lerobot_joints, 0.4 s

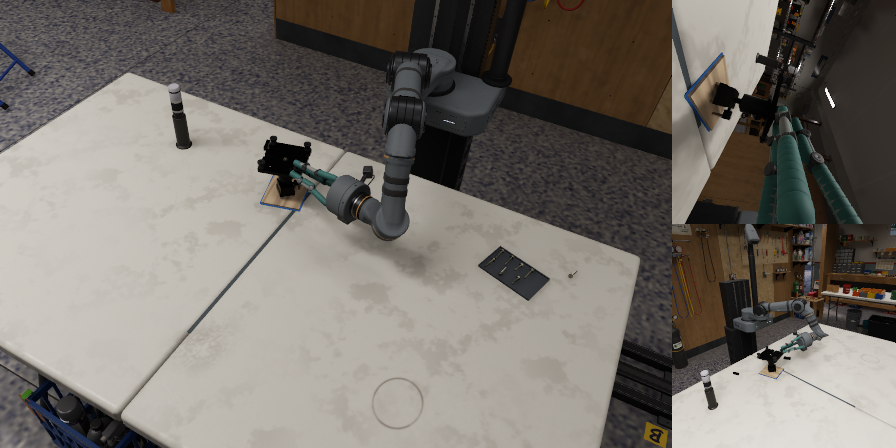R joints 5 -24 73 80 -103 127 -39, 538 -161 142, -26 -96 -6, 83 -26 49, 19. Torso joints 681. Base. Camera 1529 415 1098, -64 -30 -71, -46 89 4
{"j1.pos": 5.1, "j2.pos": -24.0, "j3.pos": 72.6, "j4.pos": 79.9, "j5.pos": -102.6, "j6.pos": 127.4, "j7.pos": -38.6, "grip.pos": 15, "t1.pos": 680.9, "forward.pos": 0.0, "left.pos": 0.0, "turn_left.pos": 0.0}

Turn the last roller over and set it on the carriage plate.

{"j1.pos": 5.2, "j2.pos": -24.1, "j3.pos": 72.8, "j4.pos": 80.1, "j5.pos": -102.3, "j6.pos": 127.2, "j7.pos": -38.2, "grip.pos": 0, "t1.pos": 680.9, "forward.pos": 0.0, "left.pos": 0.0, "turn_left.pos": 0.0}
